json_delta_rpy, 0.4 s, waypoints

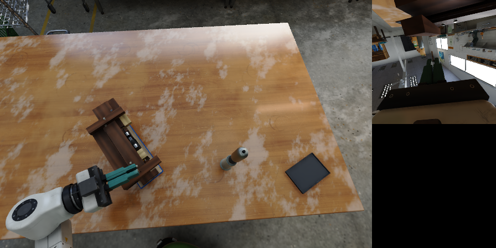R 498 364 240, 73 -67 -14, 68 74 -4, 6. Base. Head 20 68. Camera 495 215 706, 35 13 -93, 34 -94 0

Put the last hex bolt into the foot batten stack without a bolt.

{"arm": {"position": {"x": -1.7, "y": 4.7, "z": -18.5}, "rotation": {"roll": -1.6, "pitch": -1.6, "yaw": 2.0}, "grip": 0.00}}
